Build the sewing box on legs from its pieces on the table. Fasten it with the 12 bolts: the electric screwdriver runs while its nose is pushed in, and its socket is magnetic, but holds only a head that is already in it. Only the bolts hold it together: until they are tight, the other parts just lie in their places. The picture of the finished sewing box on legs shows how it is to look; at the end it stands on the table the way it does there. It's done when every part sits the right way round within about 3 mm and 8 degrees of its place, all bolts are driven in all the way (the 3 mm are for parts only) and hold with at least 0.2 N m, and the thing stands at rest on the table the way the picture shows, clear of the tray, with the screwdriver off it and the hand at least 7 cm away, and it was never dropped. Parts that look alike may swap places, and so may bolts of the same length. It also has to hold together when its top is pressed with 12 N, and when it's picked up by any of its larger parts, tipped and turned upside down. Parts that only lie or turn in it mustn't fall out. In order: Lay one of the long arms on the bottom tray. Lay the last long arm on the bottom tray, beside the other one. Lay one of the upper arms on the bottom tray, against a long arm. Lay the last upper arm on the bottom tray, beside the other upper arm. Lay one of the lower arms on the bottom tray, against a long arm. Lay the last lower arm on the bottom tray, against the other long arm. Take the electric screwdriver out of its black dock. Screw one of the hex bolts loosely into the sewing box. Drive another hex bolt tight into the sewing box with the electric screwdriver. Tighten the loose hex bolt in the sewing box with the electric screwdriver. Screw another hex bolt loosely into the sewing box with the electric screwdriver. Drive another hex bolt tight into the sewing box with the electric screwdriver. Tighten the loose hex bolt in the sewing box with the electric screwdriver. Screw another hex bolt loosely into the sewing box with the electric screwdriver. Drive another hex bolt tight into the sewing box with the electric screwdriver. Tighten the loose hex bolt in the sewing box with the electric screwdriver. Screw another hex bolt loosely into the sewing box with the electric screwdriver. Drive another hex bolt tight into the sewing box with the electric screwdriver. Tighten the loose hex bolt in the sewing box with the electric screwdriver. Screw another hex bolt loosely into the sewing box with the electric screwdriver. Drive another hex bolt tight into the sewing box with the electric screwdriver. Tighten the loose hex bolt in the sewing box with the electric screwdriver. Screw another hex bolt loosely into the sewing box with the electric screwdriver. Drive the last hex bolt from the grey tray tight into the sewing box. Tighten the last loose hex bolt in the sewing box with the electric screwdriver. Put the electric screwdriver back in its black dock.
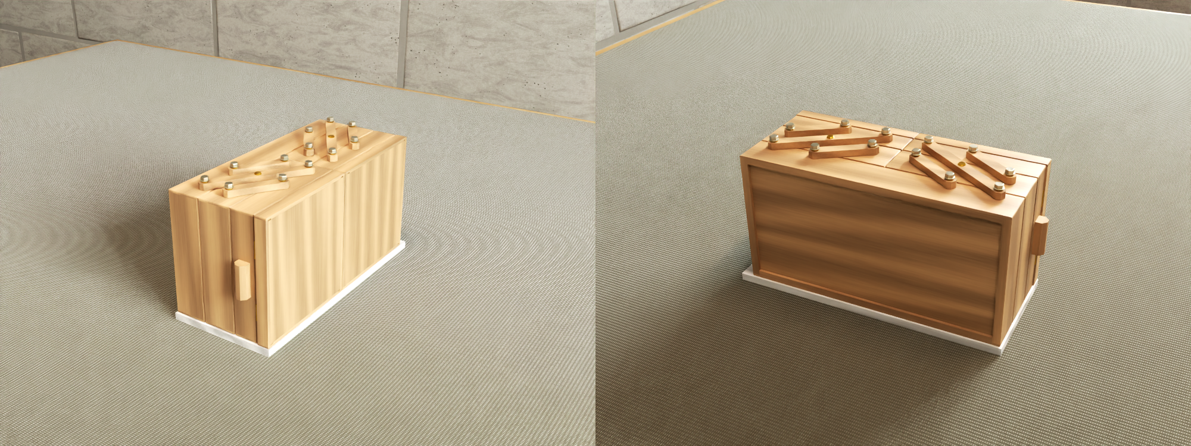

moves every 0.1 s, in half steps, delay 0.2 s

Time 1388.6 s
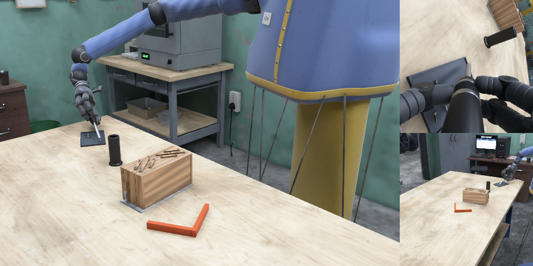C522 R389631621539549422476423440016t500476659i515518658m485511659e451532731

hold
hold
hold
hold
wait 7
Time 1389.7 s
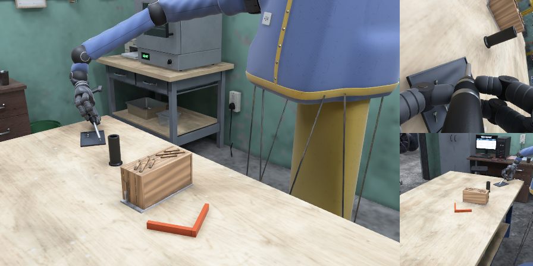C522 R389631621539549422476423440016t500476659i515518658m485511659e451532731

hold
hold
hold
hold
hold
hold
hold
hold
hold
Rm500495497
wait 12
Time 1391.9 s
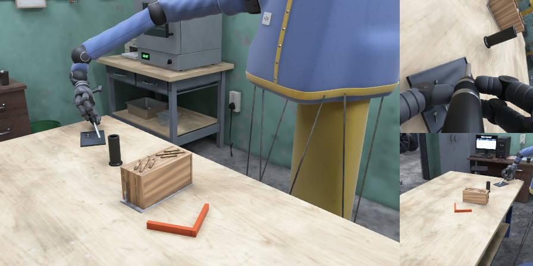C522 R389631621539549422476423440016t500476659i515518658m485511659e451532731

hold
hold
hold
hold
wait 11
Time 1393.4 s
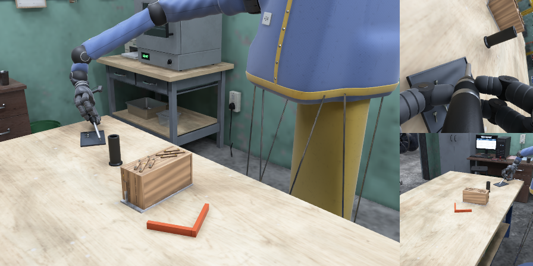C522 R389631621539549422476423440016t500476659i515518658m485511659e451532731

hold
R504486498500498504500
R504462496502496512500
R504434496504492520500
R506412494504490526500
R508400490504486528500
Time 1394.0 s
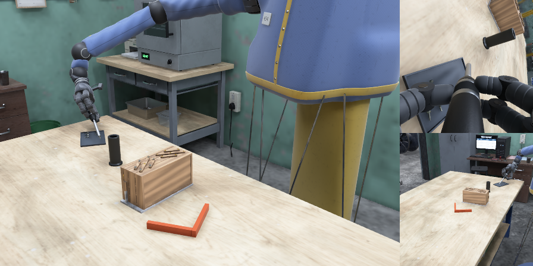C522 R389624620537553424485422439016t500476659i515518658m485511659e453528733

R508398488506484530500e506450516
R512404482506484530500
R522410474506482530500
R531420466506480530500
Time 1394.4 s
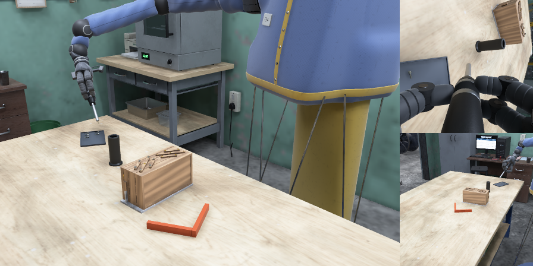C522 R391604618532563429509423436016t500476659i515518658m485511659e456518739

R541436457506480530500
R549446449506480528500e496476496
R557456441506478526500
R561466433506478526500
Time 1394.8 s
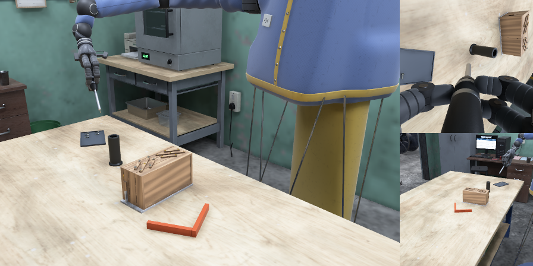C522 R400589608525573437538432437016t500476659i515518658m485511659e457512740

R567476429508478526500
R569476429508476526500e476484474
R571480427506476526500i500486492
R573482427508476524500
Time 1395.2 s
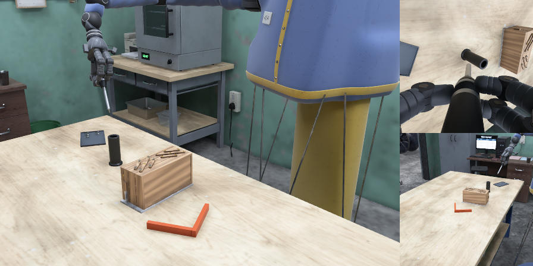C522 R414585593520581445561446442015t500476659i515518658m485511659e452509735

R573480427508476522500
R573484425508476522500
R571486425508474522500e453478431
R571486425510474520500
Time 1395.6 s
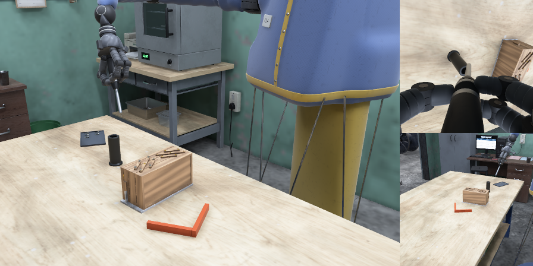C522 R429582577514587453579461452015t500476659i515518658m485511659e444506724

R571488427510474518500
R571490427510474518500
R571488427510474518500e452468393
R573488425510472518500
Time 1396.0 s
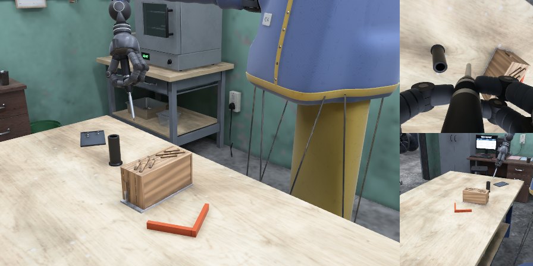C522 R442581563510591461590475465015t500476659i515518658m485511659e432500704

R573490425512472518500
R571492425512472516500e466464363
R571490423512472516500
R573492425512472514500
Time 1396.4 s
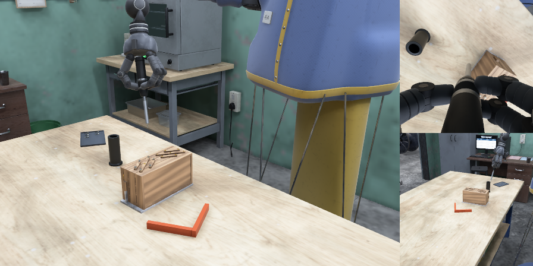C522 R459580545505596471599491486015t500476659i515518658m485511659e422492675

R573492425512472512500e492462352
R571492427514472512500
R571494427514472512500
R571498427514472512500e524456354
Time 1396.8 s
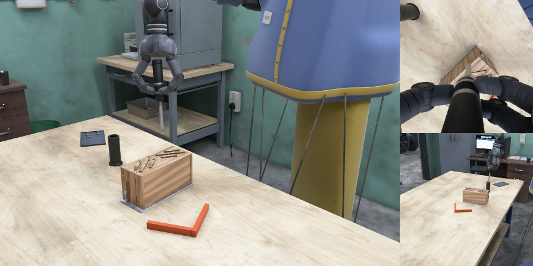C522 R474579529500598481600501507015t500476659i515518658m485511659e420483640

R567500431514472510500e544414363
R557502443512476508500e556390381
R537508463508480506500e549408417
R518516482506486504500e533448452
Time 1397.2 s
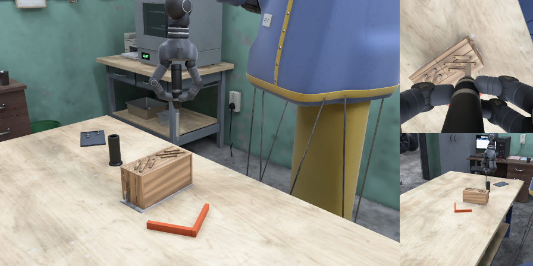C522 R487580515495599490596507527015t500476659i515518658m485511659e429466609

R506510496
hold
R500496500
hold
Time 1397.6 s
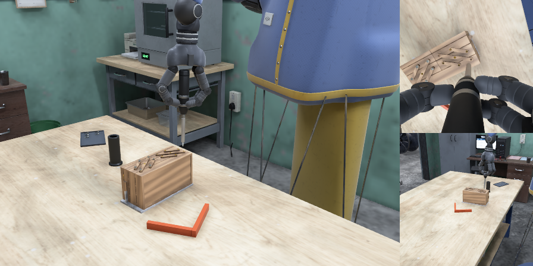C522 R488583514495600492595507531015t500476659i515518658m485511659e434459602

hold
Rm500495498
hold
hold
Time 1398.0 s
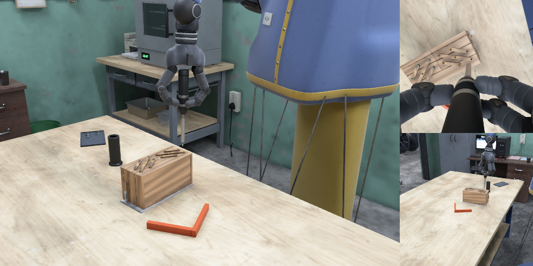C522 R488583514495600492595507531015t500476659i515518658m485511659e433459602

hold
hold
hold
hold
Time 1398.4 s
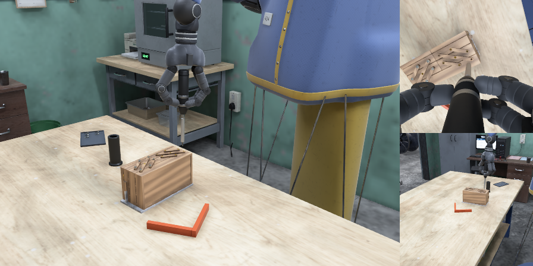C522 R488583514495600492595507531015t500476659i515518658m485511660e433459603

Ri500485492
hold
hold
hold
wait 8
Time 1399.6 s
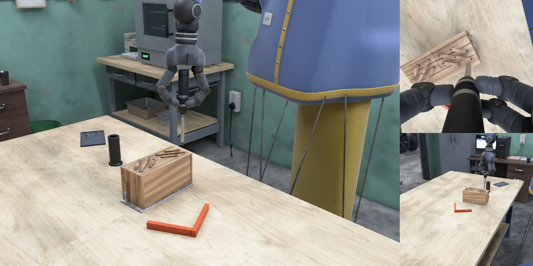C522 R488583514495600492595507531015t500476659i515518658m485511660e433459603

hold
hold
hold
hold
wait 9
